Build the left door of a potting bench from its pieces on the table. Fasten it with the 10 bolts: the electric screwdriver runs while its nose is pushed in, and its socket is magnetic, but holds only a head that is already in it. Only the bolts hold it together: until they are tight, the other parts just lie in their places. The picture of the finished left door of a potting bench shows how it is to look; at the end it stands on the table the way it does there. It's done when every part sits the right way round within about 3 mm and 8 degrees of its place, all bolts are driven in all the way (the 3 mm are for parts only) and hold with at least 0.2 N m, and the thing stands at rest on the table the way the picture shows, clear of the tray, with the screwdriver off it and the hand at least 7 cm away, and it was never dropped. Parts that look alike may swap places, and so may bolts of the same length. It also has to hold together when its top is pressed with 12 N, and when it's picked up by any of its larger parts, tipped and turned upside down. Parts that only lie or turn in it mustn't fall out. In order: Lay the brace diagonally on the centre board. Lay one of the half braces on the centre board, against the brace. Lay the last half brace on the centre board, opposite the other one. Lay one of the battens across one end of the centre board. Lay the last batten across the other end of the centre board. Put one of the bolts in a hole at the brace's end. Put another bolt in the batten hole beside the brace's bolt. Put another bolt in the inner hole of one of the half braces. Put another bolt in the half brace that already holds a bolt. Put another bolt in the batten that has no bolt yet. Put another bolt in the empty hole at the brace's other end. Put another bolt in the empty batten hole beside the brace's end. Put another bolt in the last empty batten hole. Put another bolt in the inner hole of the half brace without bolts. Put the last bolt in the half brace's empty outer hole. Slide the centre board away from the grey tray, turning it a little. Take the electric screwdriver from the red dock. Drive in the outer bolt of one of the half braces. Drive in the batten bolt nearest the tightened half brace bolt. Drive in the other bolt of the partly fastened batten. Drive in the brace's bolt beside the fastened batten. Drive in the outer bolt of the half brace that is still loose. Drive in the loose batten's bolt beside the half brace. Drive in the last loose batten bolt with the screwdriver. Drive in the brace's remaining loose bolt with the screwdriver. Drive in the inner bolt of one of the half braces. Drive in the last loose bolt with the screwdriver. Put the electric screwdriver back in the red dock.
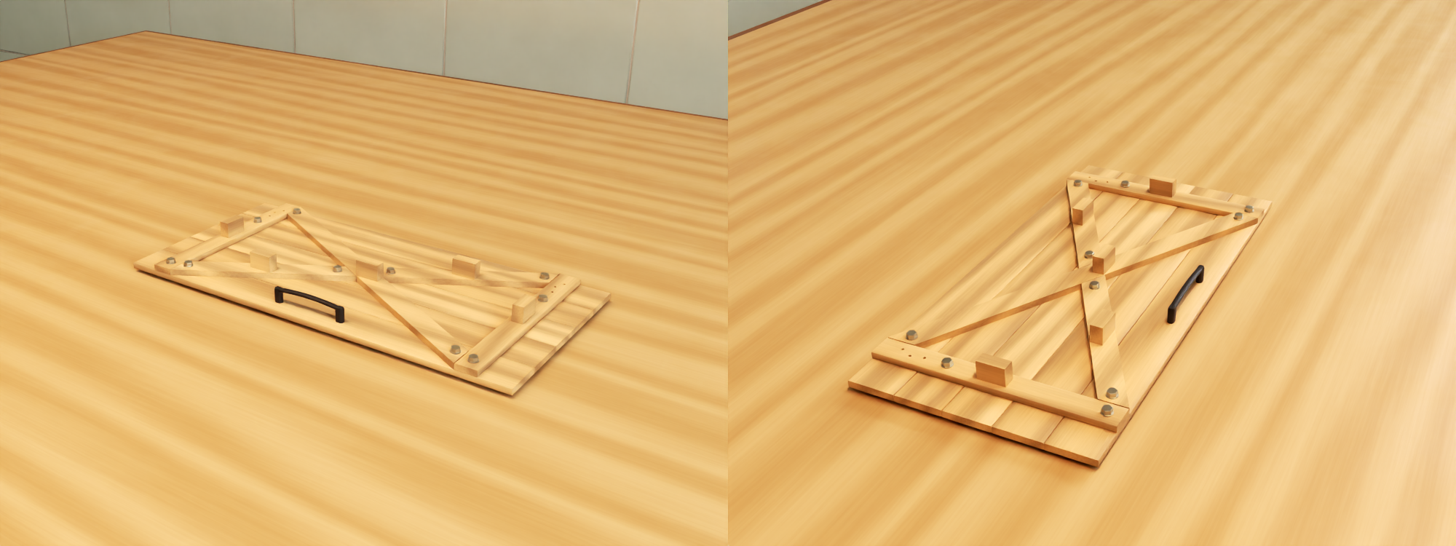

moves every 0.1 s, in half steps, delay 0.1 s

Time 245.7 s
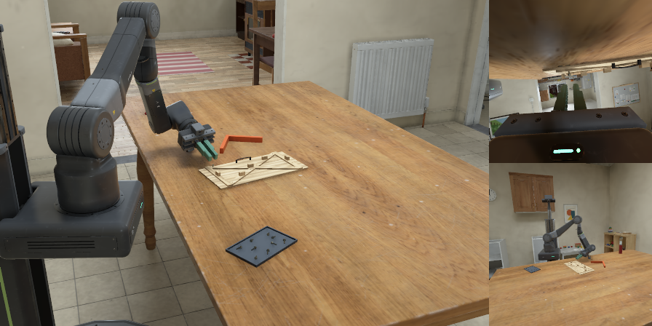C523 R477655619555535424583492556010e425554629

R517484445532516483500
R522496435539520478500
R527502430543522477500
R528506427545524476500
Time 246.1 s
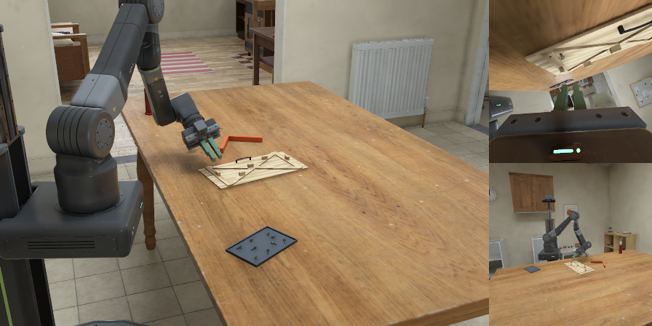C523 R481652607550547427586469539010e430543621

R529504425544528479500
R529502425544530479500
R527500425542530479500
R525500424542532481500
